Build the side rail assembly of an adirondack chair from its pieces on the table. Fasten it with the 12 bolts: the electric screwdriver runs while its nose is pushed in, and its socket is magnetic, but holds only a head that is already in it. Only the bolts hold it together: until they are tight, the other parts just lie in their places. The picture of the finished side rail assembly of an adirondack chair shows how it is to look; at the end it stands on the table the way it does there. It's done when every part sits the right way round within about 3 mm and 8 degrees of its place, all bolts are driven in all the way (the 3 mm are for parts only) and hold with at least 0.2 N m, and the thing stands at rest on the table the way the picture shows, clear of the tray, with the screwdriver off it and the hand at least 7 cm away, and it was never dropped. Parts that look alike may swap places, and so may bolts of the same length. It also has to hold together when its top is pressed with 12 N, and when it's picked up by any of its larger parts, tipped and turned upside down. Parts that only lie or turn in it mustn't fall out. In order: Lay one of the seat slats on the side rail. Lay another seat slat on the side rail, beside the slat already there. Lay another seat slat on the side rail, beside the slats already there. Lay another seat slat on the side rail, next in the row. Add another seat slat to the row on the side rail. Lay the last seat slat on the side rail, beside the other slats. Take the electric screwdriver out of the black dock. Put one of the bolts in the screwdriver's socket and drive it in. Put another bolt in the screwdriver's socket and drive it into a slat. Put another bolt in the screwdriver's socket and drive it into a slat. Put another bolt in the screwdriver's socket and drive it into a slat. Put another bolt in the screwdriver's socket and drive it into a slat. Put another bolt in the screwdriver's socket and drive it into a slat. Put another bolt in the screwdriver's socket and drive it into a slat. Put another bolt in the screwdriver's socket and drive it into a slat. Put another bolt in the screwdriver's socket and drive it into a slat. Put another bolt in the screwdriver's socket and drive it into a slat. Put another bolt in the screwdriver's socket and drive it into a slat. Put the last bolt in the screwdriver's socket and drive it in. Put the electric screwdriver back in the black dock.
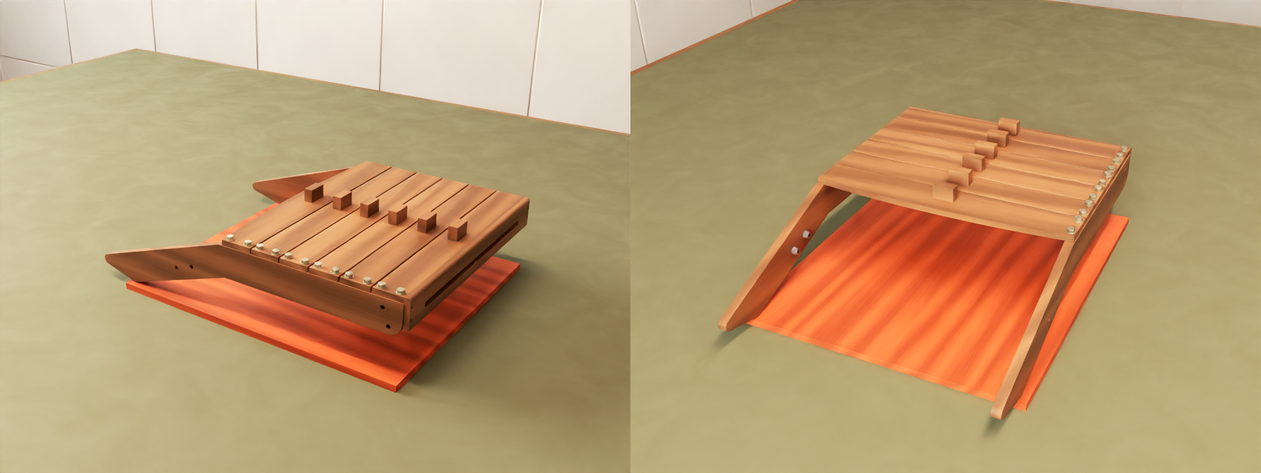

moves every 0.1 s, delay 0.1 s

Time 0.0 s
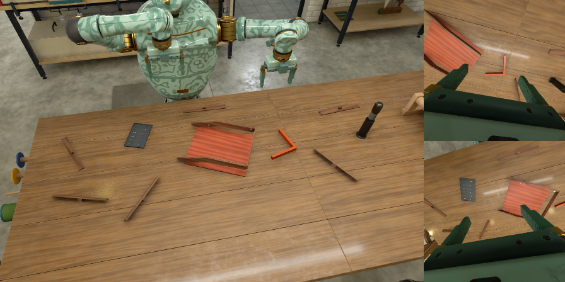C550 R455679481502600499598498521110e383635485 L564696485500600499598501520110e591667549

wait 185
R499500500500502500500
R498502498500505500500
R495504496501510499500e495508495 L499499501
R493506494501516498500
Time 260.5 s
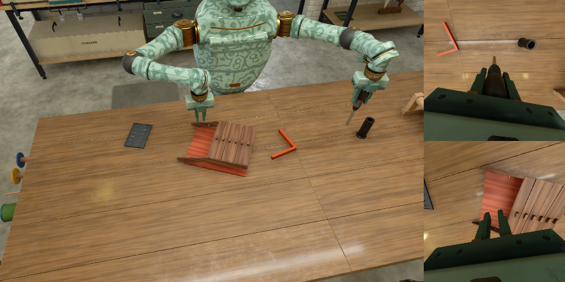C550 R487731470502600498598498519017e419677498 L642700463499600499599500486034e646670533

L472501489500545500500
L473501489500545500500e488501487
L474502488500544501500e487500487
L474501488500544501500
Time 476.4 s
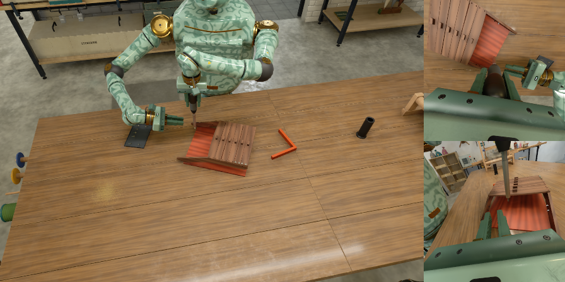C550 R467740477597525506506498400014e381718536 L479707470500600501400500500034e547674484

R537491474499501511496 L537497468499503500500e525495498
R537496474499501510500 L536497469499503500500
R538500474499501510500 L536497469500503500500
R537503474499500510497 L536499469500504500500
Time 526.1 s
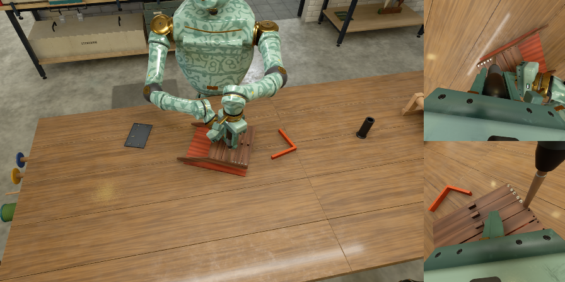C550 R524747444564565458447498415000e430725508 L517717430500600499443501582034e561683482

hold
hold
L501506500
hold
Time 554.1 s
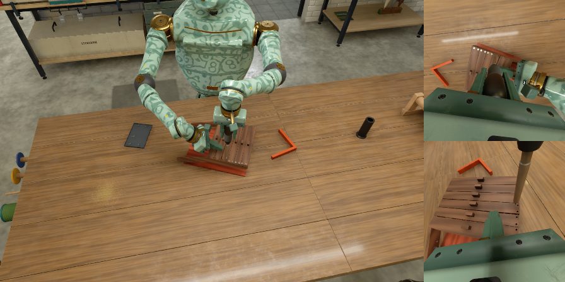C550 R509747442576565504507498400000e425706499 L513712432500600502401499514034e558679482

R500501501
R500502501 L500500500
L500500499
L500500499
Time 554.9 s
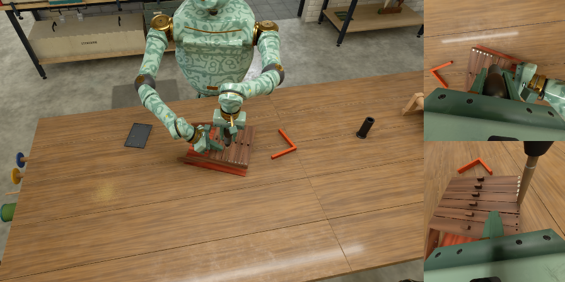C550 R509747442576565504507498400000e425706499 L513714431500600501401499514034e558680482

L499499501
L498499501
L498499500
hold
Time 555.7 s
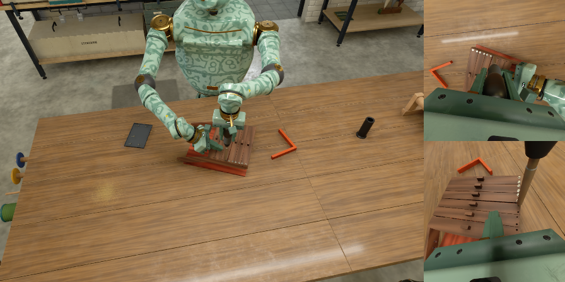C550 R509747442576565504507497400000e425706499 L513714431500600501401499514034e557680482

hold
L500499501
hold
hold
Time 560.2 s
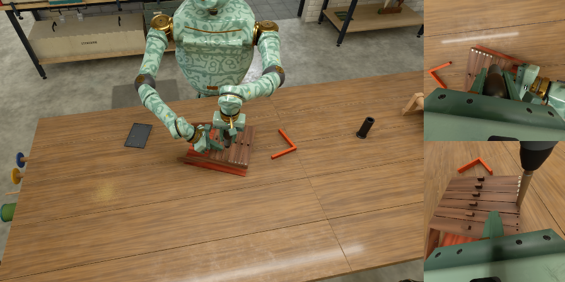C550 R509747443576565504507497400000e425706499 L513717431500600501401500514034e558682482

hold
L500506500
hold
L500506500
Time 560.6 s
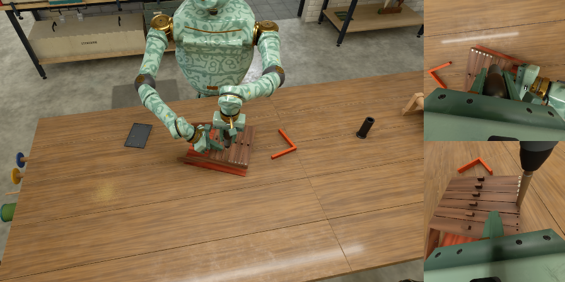C550 R509747443576565504507497400000e425706499 L513717431500600501401500514034e558682482

hold
L500506500
hold
L500506500
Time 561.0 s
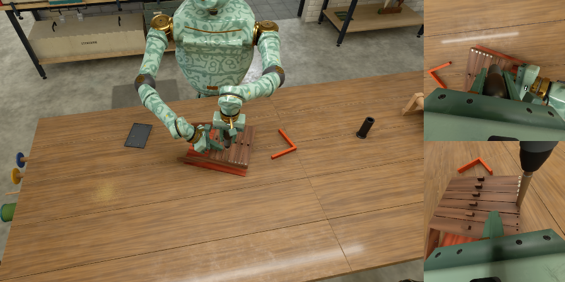C550 R509747443576565504507497400000e425706499 L513717431500600501401500514034e558683482

hold
L500506500
hold
L500506500
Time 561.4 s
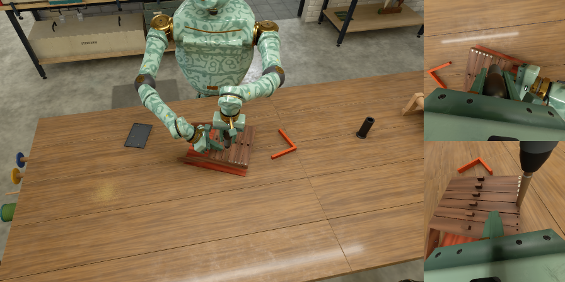C550 R509747443576565504507497400000e425706499 L513717431500600501401500514034e558683482

hold
hold
hold
hold
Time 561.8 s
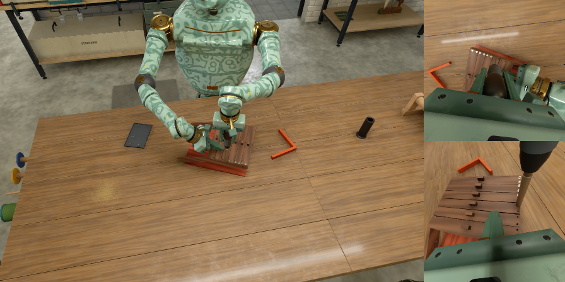C550 R509747443576565504507497400000e425706499 L513718431500600501401500514034e558683482

hold
hold
hold
hold
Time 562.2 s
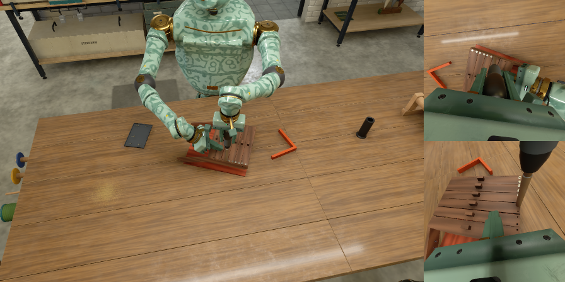C550 R509747443576565504507497400000e425706499 L513718431500600501401500514034e558683482

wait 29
L500504500
L500501500
R500501500 L501498500
L500496500
R500501500 L500494500
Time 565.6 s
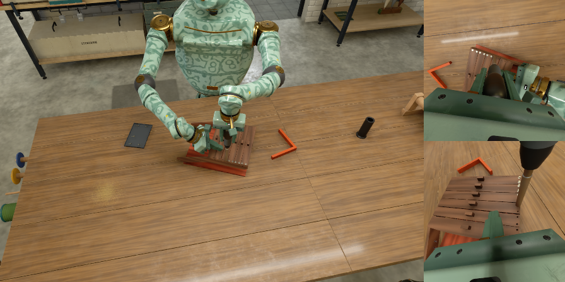C550 R509747442576565504507498400000e425706499 L513717431500600501401500514034e558682482

L500491500
R498498501 L500487501
R495489501 L500486501
R489481501 L501484501
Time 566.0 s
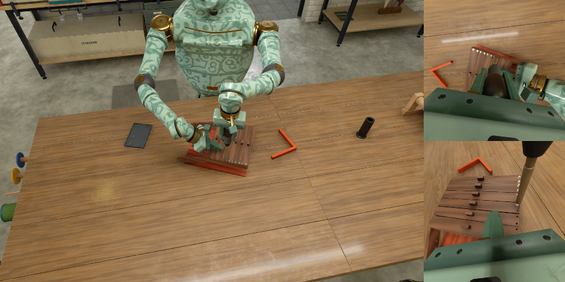C550 R509746442575566504507498400000e425706499 L513713431500600501401499514034e558680482

R478479504 L501483502
R468483509500500501500 L501485501
R461491513
R457497515501500502500 L500498501
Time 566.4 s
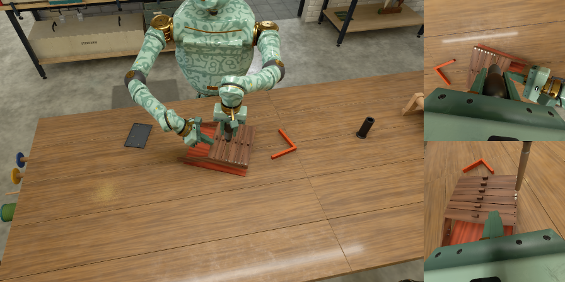C550 R498738445575566503506497400000e415702501 L513707431500600501401499514034e557675482

R457499517501500503500
R458499517501500504500
R457501517501500505500
R455502517501501506500
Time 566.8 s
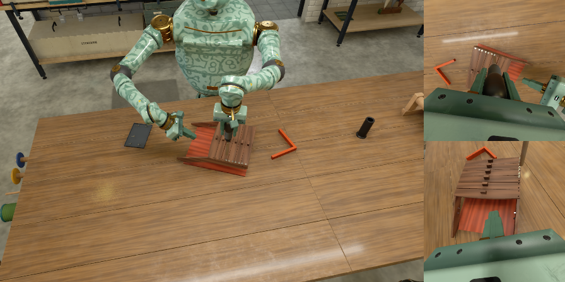C550 R479738452571570503506498400000e399700508 L514707431500600501401499514034e557675482

R455502517501501507500
R455501516502501508500
R455501516502501509500
R454501517501501511500
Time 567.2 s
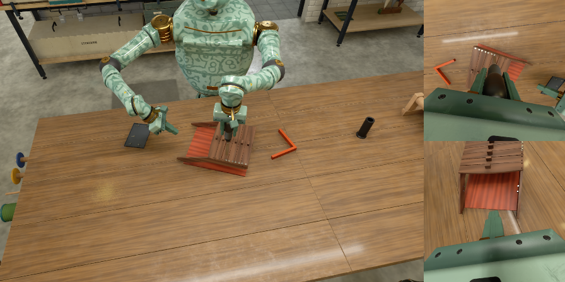C550 R461739458565576502504500400000e386696518 L513707431500600501401499514034e557675482

R452502518501502512500
R451503518501502513500 L500498501
R452505518501502514500
R452508517501503516506
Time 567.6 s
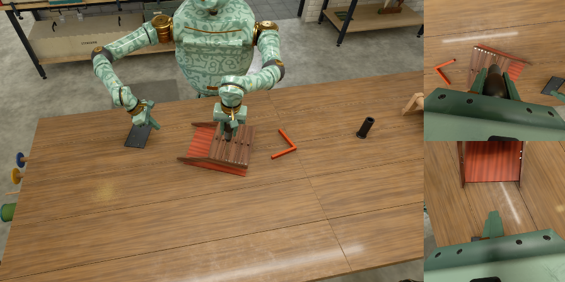C550 R437740466549587501500501400000e376691528 L513707431500600501401499514034e557675482

R453513515501504517500
R455518514501504518506
R458523513501504520500
R462526512500504520503
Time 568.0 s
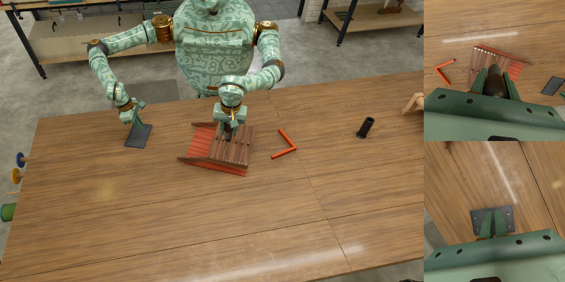C550 R419745472528596500494501400006e371687536 L513707431500600501401499514034e557675482

R467525510499503517500e497498507
R473520508499503514500
R482513506500502510500
R490508504500501506500
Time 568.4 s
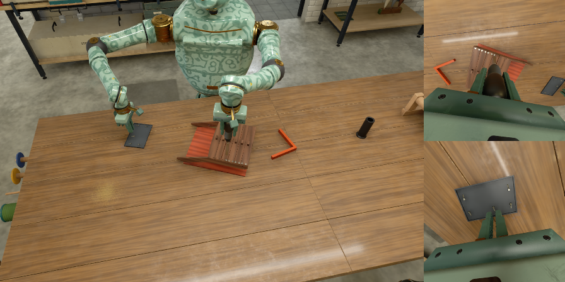C550 R404757476502600498488499401008e369686540 L513707431500600501401499514034e557675483

R496503501
R499500501500500501505
hold
hold
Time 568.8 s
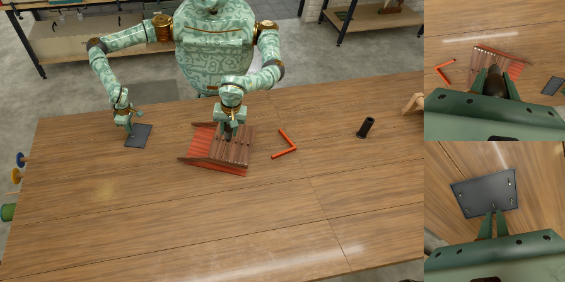C550 R402758477498600498488498401010e369687540 L513707431500600501401499514034e557675482

R500499500500500500497
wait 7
R500500501
hold
hold
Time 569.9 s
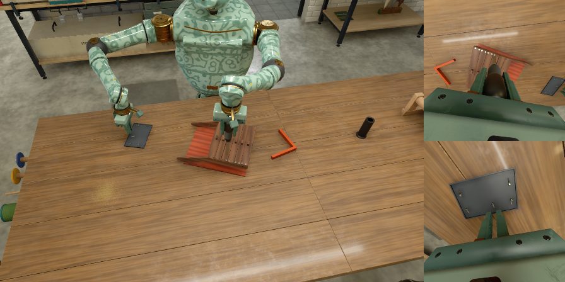C550 R402758477498600499488498401010e369687540 L513707431500600501401499514034e557675482

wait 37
R500507501
R501515501
R500517500500501500500
R500514500
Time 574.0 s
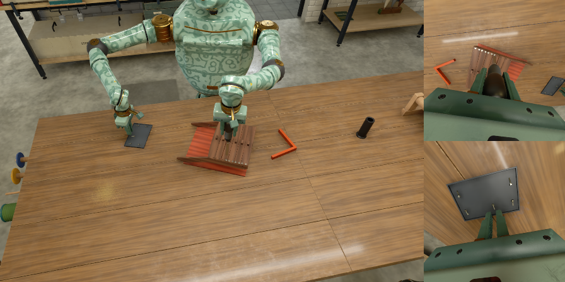C550 R402762477498600499488499401010e369688540 L513707431500600501401499514034e557675482

R500511501499500500500
R499508501
R499504501
R500501501
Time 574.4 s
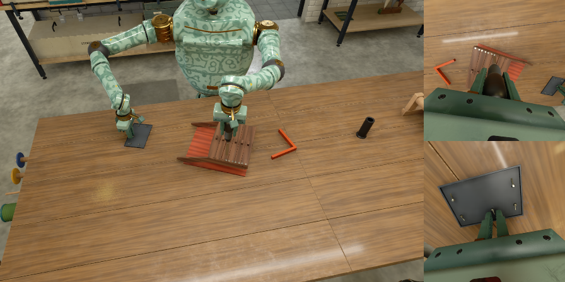C550 R402767477498600498487498401010e370690539 L513707431500600501401499514034e557675482

hold
hold
R500499501500500500497
hold
R500499500500500500497
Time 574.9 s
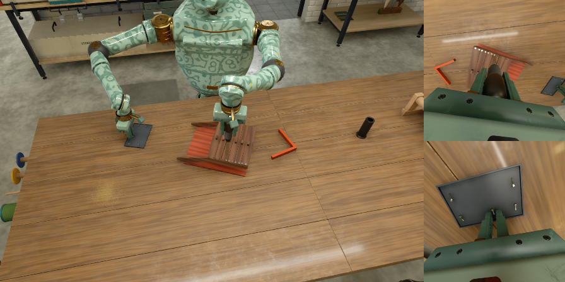C550 R402768477498600498487498401004e370690539 L513707431500600501401499514034e557675482

hold
hold
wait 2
R501500501500500500508
hold
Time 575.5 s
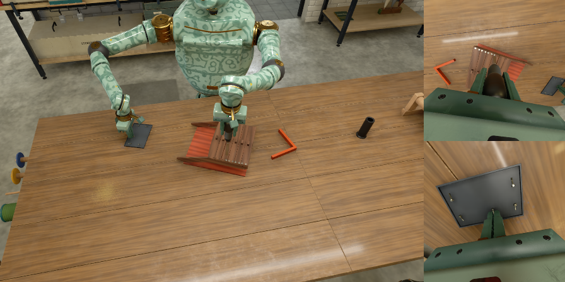C550 R402767477498600498487498401001e370690539 L513707431500600501401499514034e557675482

hold
R500494501 L497499504
R500485501500500500508 L491499509500499500500
R504477502500500499500 L484498516
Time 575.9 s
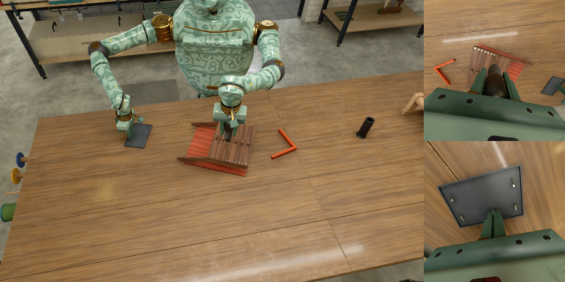C550 R402767477498600498487498401002e370690539 L513707432500600501401499514034e557675482

R509473503500499496500 L478498524500498500500
R519472505501498491500 L473499529500497500500
R531472509501497484500 L469497532500497500500
R538477511501497478500 L468496533500497500500
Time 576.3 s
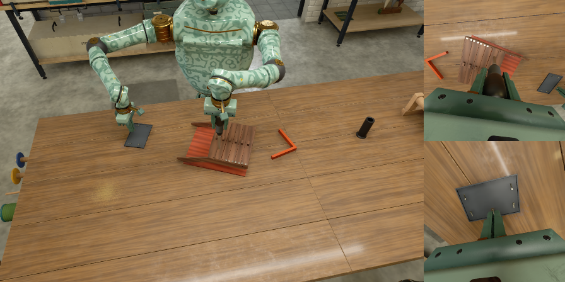C550 R406756478505600499489499401002e368687541 L504707441500600501401500510034e557675482

R540487511501496472500 L467497535501496500500
R538493509501496469500 L468499535501496500500
R535495507501496469500 L469499533500497500500
R531496507500496469500 L469499533500497500500
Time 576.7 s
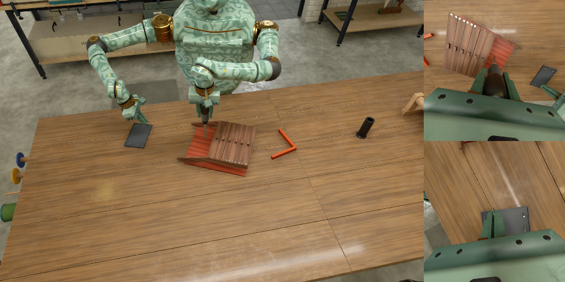C550 R424749482542591501495504400002e367689545 L489707456501600501400500505034e553672483

R527496506499497468500 L469499532500497500500
R524498506499498468500 L468499532500497501500
R521500505499498469500 L469498533500497501500
R520501504499499469500e506521498 L469498534500497500500
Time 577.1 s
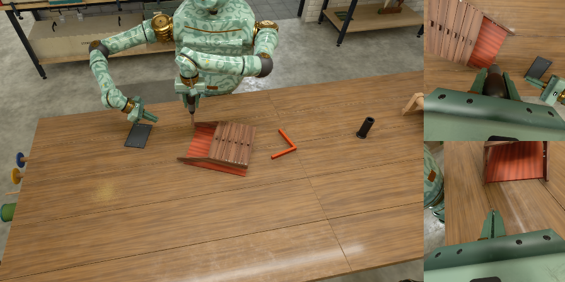C550 R436747485578562505503504400002e367696548 L475707470500600501400500500034e544669485

R520502505498499469500 L468498535500497500500
R523503505498499473500 L469498534501497500500
R528503504499500480500 L472498531501497500500
R528503504500500488500 L478501524500497501500
